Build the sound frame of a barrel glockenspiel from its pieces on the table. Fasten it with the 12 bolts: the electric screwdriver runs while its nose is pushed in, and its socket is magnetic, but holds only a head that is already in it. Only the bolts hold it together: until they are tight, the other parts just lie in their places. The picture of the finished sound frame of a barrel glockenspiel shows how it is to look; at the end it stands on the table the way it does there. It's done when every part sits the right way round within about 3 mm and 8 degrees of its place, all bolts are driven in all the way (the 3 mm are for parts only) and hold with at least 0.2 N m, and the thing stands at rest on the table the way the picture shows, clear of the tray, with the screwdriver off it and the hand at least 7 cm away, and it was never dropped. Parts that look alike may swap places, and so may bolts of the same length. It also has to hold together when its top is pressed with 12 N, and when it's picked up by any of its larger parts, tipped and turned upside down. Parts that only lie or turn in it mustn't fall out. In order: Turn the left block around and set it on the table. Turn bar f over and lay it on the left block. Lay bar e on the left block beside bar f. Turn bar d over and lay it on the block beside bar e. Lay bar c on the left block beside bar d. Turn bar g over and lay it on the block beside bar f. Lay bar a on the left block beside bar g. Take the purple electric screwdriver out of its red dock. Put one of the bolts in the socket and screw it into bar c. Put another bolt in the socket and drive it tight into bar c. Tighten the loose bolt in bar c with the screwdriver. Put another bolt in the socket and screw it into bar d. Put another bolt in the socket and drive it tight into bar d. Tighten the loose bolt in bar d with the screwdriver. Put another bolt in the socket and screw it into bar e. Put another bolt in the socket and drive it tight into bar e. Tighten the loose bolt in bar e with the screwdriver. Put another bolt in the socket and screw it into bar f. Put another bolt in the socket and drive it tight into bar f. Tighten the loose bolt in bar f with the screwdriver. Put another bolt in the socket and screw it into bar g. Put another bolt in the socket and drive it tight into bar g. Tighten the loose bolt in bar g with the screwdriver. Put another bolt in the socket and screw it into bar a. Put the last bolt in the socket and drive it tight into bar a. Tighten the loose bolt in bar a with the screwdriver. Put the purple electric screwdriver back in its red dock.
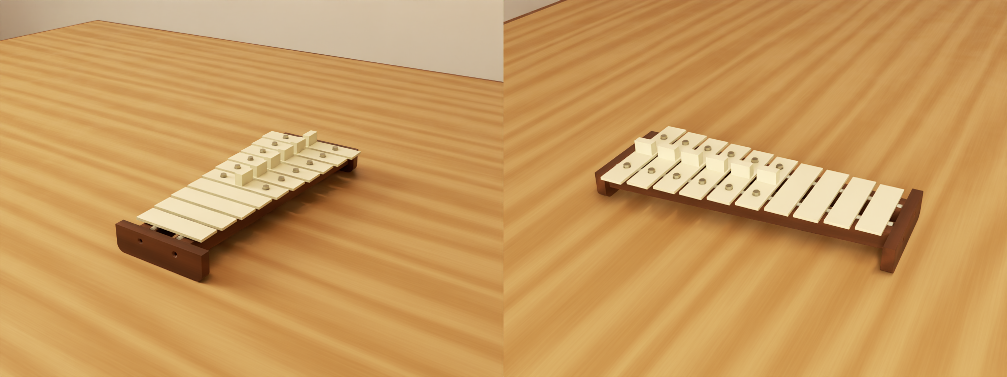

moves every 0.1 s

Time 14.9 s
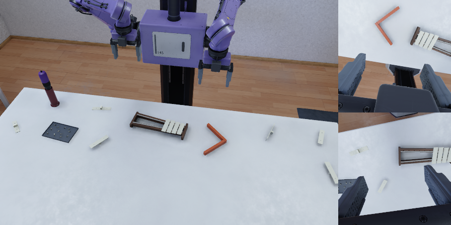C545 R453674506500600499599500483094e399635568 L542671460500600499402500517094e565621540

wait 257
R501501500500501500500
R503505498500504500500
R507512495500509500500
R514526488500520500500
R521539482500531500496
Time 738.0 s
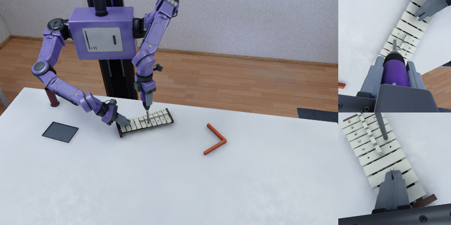C545 R449749477574567501502499400002e343708529 L473714480497600497441501581037e498638558

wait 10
L500500500
L500496500
L500491500
L499485500
L498481503
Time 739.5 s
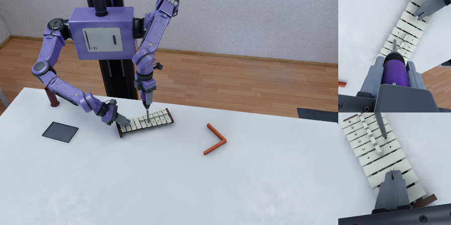C545 R449749477574567501502499400002e343708529 L473712480497600497441500581037e498637559

L495487510
L493493518
L490497527
L490499529
L491501524e506493515
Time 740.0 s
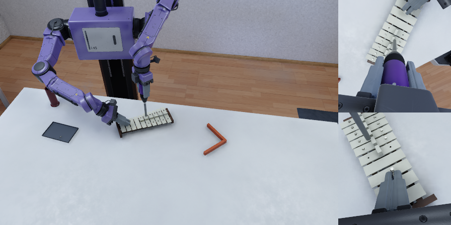C545 R449749477574567501502499400002e343708529 L470709489497600497441501581037e498633565

L494504516
L497508508
L499509503
L500509501
L500506500
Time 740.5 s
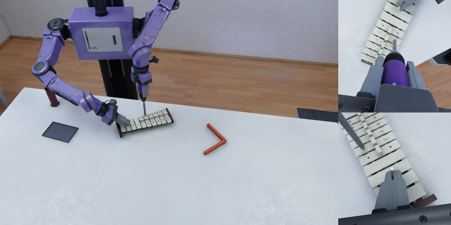C545 R449749477574567501502499400002e343708529 L469713492497600497441500581037e500633567

L500504499
L501503499
L502502499
L503501500
L501501502
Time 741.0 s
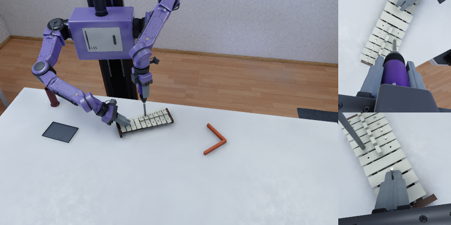C545 R449749477574567501502499400002e343708529 L469714492497600497441500581037e500633567

L499501503
L496501501
L496501498
L498501496
L502501496
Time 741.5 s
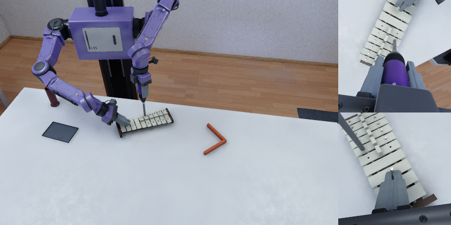C545 R449749477575567501502499400002e343708529 L468714492497600498441500581037e499633566

L504501498
L504501500
L502501502
L499502502
L497502501
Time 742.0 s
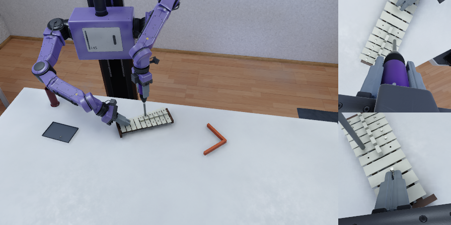C545 R449749477574567501502499400002e343708529 L469714492497600497441501581037e500633567

L497502499
L499501497
L500501497
L501501498
L501501499
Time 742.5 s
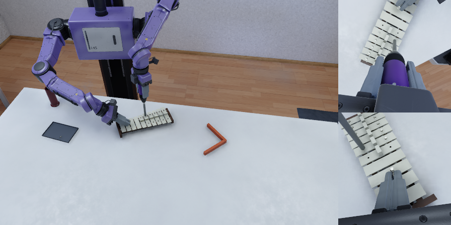C545 R449749477574567501502499400002e343708529 L469714492498600498441500581037e499633566

hold
hold
hold
hold
hold
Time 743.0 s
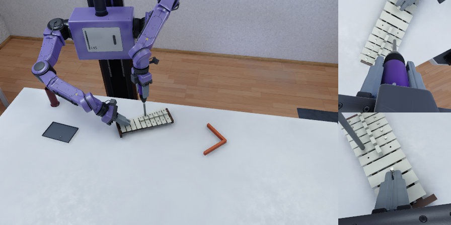C545 R449749477574567501502499400002e343708529 L469714492497600498441500581037e500633566

hold
hold
hold
hold
hold
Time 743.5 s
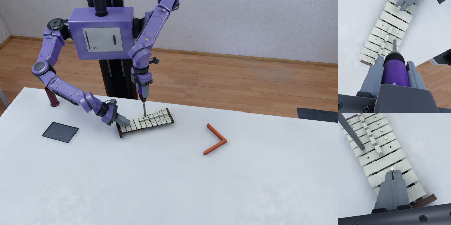C545 R449749477574567501502499400002e343708529 L469714492497600498441500581037e500633566

hold
hold
hold
hold
hold
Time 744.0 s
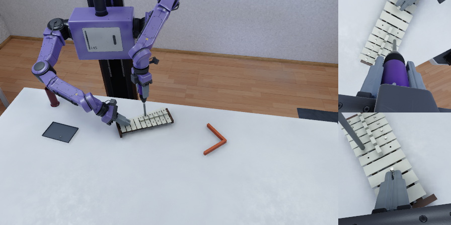C545 R449749477574567501502499400002e343708529 L469714492497600498441500581037e500633566

hold
hold
hold
L500503499
L500505500
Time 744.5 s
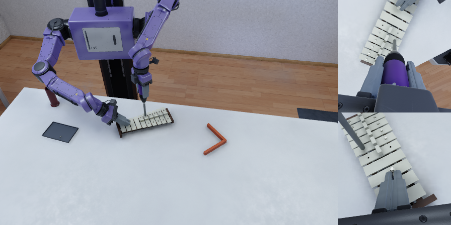C545 R449749477574567501502499400002e343708529 L469714492497600498441500581037e500633566

L500507500
L500508499
L500508499
L500508499
hold
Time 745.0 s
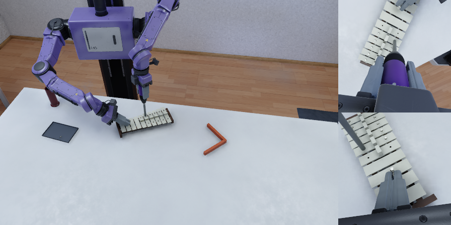C545 R449749477574567500502499400002e343708529 L469715492497600497441501581037e500633566

hold
hold
L500505499500501500500
hold
hold
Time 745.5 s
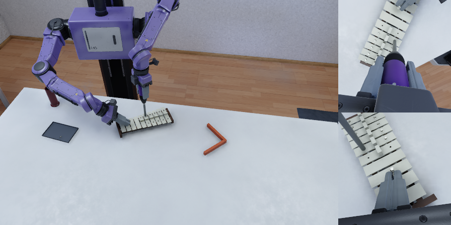C545 R449749477574567500502499400002e343708529 L469715492498600497441501581037e499633566

hold
hold
hold
hold
hold
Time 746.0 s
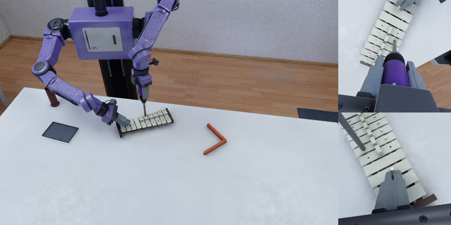C545 R449749477574567501502499400002e343708529 L469715492498600497441501581037e499633566

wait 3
L500503500
L500502500
L501500499
L501498499
hold
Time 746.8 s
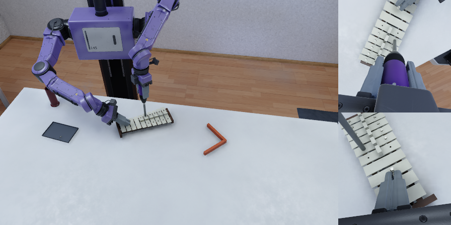C545 R449749477574567501502499400002e343708529 L469715492497600497441501581037e500633566

hold
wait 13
L500498499
L500493499
L496485496500499500500
L489474490500497500500
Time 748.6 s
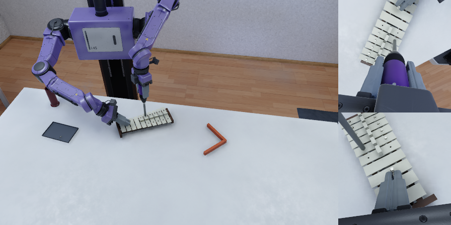C545 R449749477574567501502499400002e343708529 L469713492497600498441500581037e499633567

R499500500 L477468480500494500500
R498496500 L465467470500490501500
R492490500 L458469464500488501500
R486485500 L455470464499488502500
R485485500 L463478472499491501500
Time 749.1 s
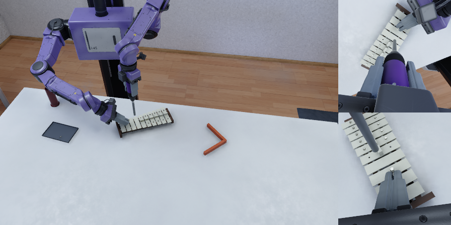C545 R447746477574567501502499400002e341707529 L456700480497600498431499572037e486633559

R489488500 L475490482499494501500
R496493500 L488501491
R500496500 L496505497
hold
R501498500 L499501501
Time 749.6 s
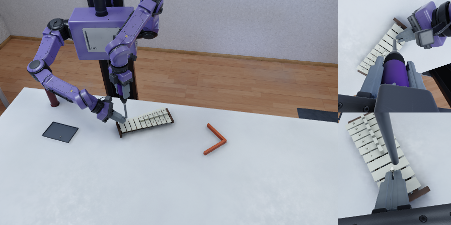C545 R445743477574567501502499400002e339706529 L449699475496600497427499569037e480635555

R500498500 L499500501
hold
hold
hold
hold
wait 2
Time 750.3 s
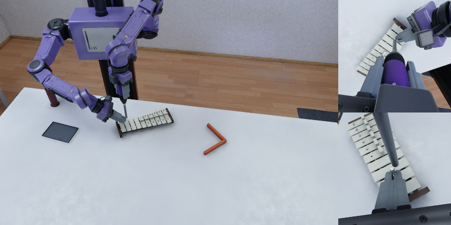C545 R445743477574567501502499400002e339705529 L449700475496600497427499569037e480635555

L500499500
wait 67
L499499502
L497499504500500499500
L494500505500500497500e498498501
Re500504501 L493500505
L494501504499500497500
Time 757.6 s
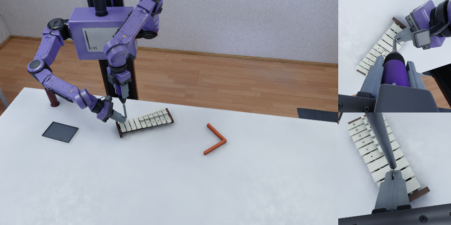C545 R445743477574567501502499400002e339706529 L448700476498600497427501569037e479634555

R499499501
L499501501
L500501500
L501502500
L501502501
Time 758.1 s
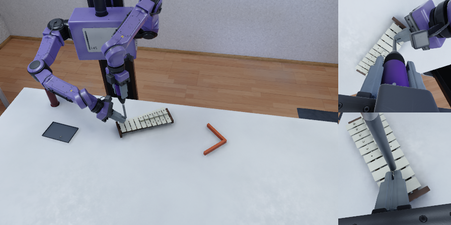C545 R445743477574567501502499400002e339706529 L447701477499600496427502569037e479634555

L501501504
L500500504
L497500502
L496500499501500500500
L498501496
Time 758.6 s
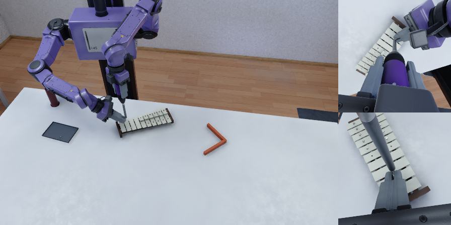C545 R445743477574567501502499400002e339706529 L446701477500600496427503569037e478634555

L501501496
L504500499
L504500502
R500498501 L502500504
L500500503
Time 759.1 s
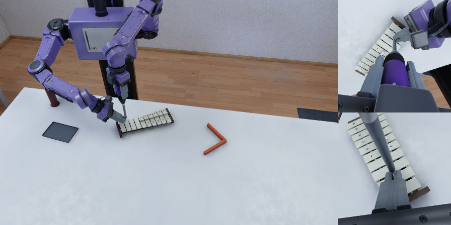C545 R445743477574568501502499400002e339706529 L447701477498600497427501569037e479635555

L497500501
L497500499
L499500498
hold
L501500500
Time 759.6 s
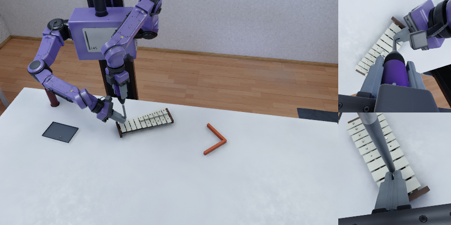C545 R445743477574568501502499400002e339706529 L447701477499600497427502569037e478635555

L501500501499504500500
L499500501500513499500
L498500501500524499500
L498500500500534499500
L499501500501541500500
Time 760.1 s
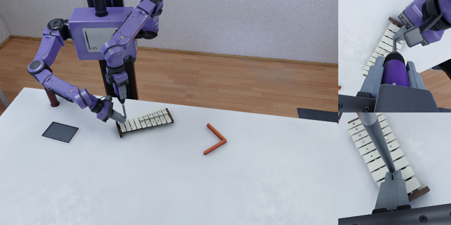C545 R445743477574568501502499400001e339706529 L446701477500600497444502583037e480636554

L499501500501544500500
L500500501501546500500
L500500501501546501500
L500500501501546501500
L500501501501545501500
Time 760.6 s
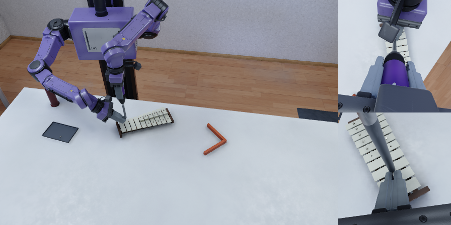C545 R445743477574567501502499400002e339706529 L446701477499600499507501600037e486640551

L500501501500538501500
L500500501500526501500
L500499501500515501500
hold
hold
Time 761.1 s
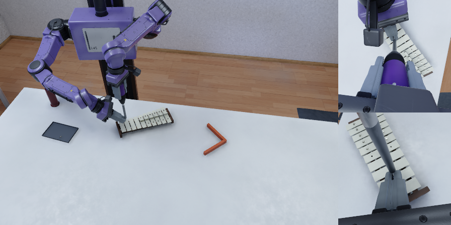C545 R445743477574567501502499400001e339706529 L446702477498600500543500590037e489642550

L499499500
hold
hold
hold
hold
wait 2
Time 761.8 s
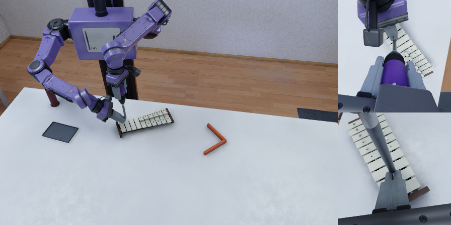C545 R445743477574567501502499400001e339706529 L446702477498600501543500590037e488642549

hold
hold
hold
hold
hold
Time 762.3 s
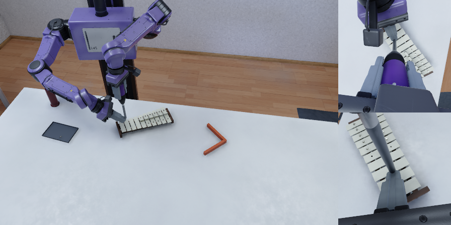C545 R445743477574567501502499400000e339706529 L446702477498600500543501590037e489642550

hold
hold
hold
hold
hold
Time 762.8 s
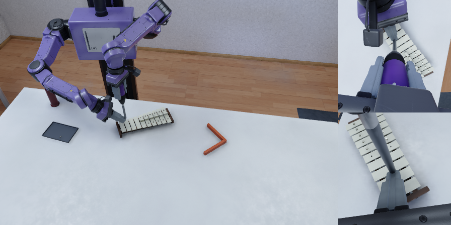C545 R445743477574567501502499400000e339706529 L446702477498600500543500590037e489642549

hold
hold
L499500501
L500499501
hold
